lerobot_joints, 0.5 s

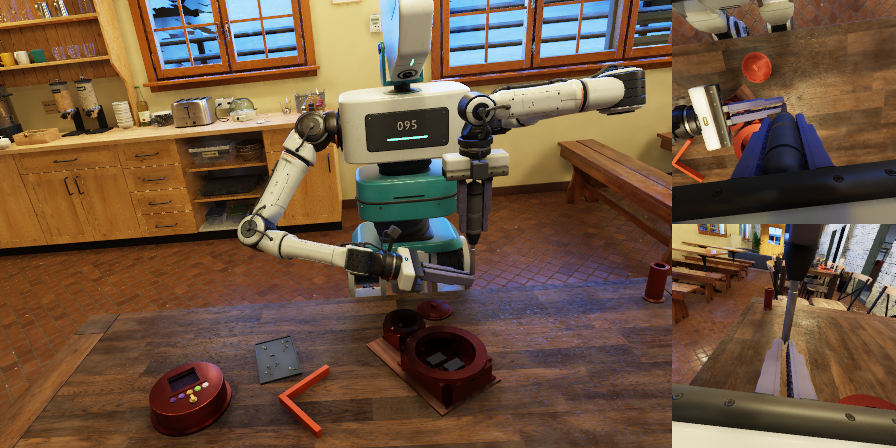R joints 31 35 -68 108 -78 28 -65, 332 107 147, 0 96 -27, 100 0 0, 8. L joints 107 38 -92 126 106 -89 88, 330 120 284, 0 0 -100, -2 100 0, 36. Torso joints 404. Base. Camera 1256 -121 718, -91 -7 -40, -3 99 -10
{"right_j1.pos": 30.5, "right_j2.pos": 35.4, "right_j3.pos": -68.4, "right_j4.pos": 108.4, "right_j5.pos": -78.1, "right_j6.pos": 28.5, "right_j7.pos": -64.8, "right_grip.pos": 6, "left_j1.pos": 107.2, "left_j2.pos": 38.4, "left_j3.pos": -92.5, "left_j4.pos": 125.9, "left_j5.pos": 105.6, "left_j6.pos": -88.8, "left_j7.pos": 88.4, "left_grip.pos": 28, "t1.pos": 404.0, "forward.pos": 0.0, "left.pos": 0.0, "turn_left.pos": 0.0}

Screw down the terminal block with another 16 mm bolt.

{"right_j1.pos": 28.7, "right_j2.pos": 38.4, "right_j3.pos": -66.1, "right_j4.pos": 109.6, "right_j5.pos": -74.8, "right_j6.pos": 30.1, "right_j7.pos": -68.4, "right_grip.pos": 7, "left_j1.pos": 107.3, "left_j2.pos": 38.4, "left_j3.pos": -92.4, "left_j4.pos": 125.9, "left_j5.pos": 105.8, "left_j6.pos": -88.9, "left_j7.pos": 88.4, "left_grip.pos": 0, "t1.pos": 404.1, "forward.pos": -0.1, "left.pos": 0.0, "turn_left.pos": 0.0}
